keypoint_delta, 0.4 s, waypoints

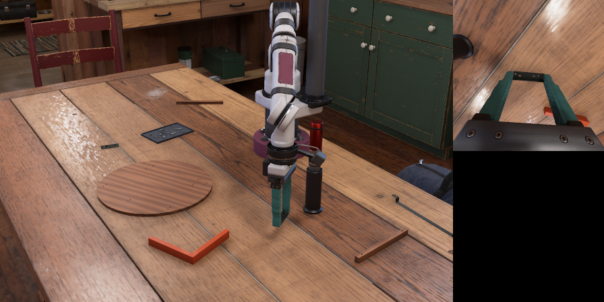R 113 692 1166, 1 100 -1, -41 0 -91, 55. Camera 1509, -1 41 91, 100 2 0

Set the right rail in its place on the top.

R365499592495499494500501514
